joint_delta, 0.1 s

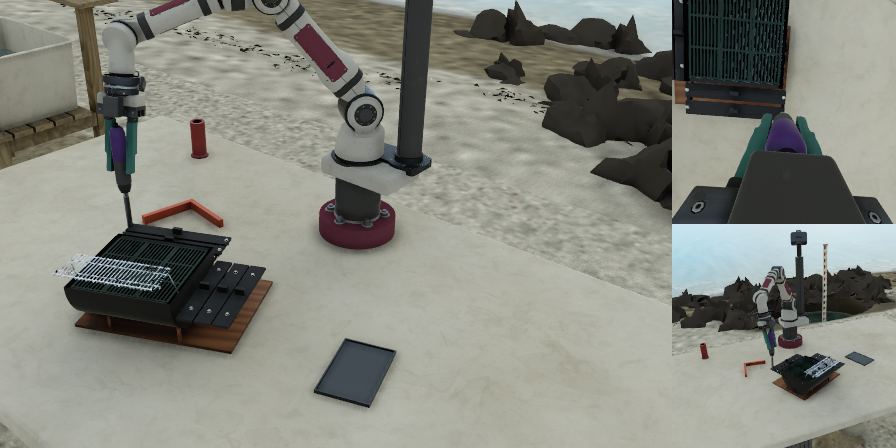R joints 37 32 78 -7 75 -89, 419 -254 226, 23 10 -97, 43 -91 1, 29. Camera 1178 902 839, -68 -55 -49, -64 77 1

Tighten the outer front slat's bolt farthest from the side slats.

R494500475484529503471
